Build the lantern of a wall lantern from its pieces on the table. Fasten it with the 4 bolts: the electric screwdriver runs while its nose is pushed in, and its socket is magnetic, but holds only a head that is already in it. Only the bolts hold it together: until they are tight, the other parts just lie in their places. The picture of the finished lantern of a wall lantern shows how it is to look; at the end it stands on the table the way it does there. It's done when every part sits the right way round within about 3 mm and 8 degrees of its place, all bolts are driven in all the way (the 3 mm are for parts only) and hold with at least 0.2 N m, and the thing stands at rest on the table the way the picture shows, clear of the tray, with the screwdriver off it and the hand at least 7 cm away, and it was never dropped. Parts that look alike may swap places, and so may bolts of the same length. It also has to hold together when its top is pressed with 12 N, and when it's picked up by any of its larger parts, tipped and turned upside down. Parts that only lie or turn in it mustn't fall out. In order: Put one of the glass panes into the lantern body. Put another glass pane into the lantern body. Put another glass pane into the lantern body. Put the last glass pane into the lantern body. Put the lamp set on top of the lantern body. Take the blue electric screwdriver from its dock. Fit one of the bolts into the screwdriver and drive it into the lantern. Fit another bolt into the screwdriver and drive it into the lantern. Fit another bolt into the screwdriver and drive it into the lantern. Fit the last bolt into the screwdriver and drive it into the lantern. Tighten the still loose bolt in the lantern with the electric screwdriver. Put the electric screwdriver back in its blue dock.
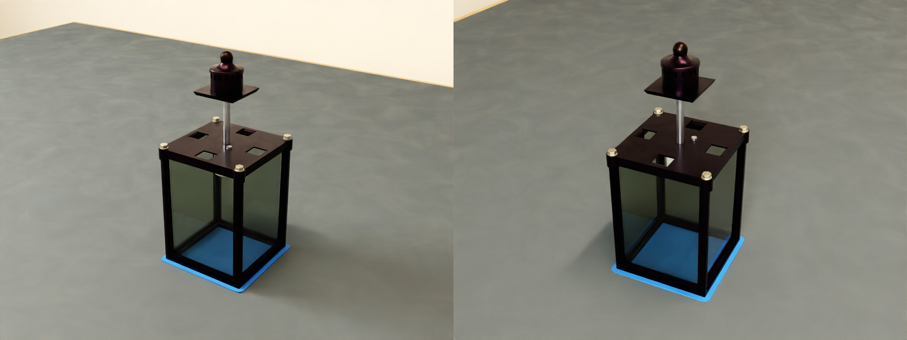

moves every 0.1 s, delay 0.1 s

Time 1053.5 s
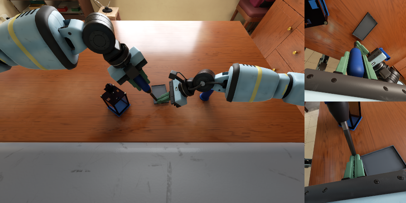C559 R507617320428569499499500600001e612555287 L493588320543590500575465556031e397538292 E500560

L500500500
hold
hold
hold
hold
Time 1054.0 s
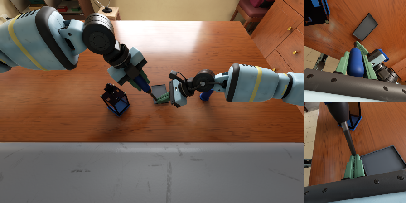C559 R507618320428569499499500600001e612555287 L493588320543590500574465557031e397539292 E500560

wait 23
L500499500
L499498500
L499497500
L498496500
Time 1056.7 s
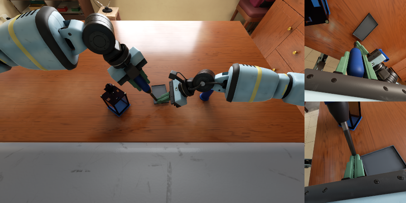C559 R507618320427569499499500600001e612555287 L493588320543590500574465557031e397539292 E500560

L498495500
L498494500
L498494500
L498495500
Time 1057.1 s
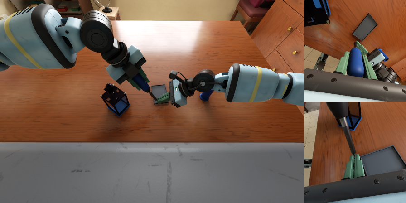C559 R507617320427569499499500600001e612555287 L492586320543590500575465557031e396538292 E500560

L498495500
R500500500500500500509 L499496500
R500501500500500500509
R500501500500500500509
